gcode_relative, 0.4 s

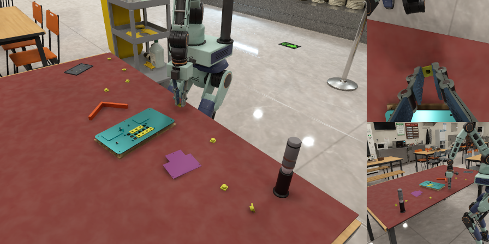R 349 189 47, 0 0 -100, -22 98 0, 19. Base. Camera 1172 901 671, -63 -53 -56, -64 77 -1

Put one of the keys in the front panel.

G91 G1 X72.4 Y-4.3 Z25.3 A-0.1 B0.1 C-4.3 S12.8
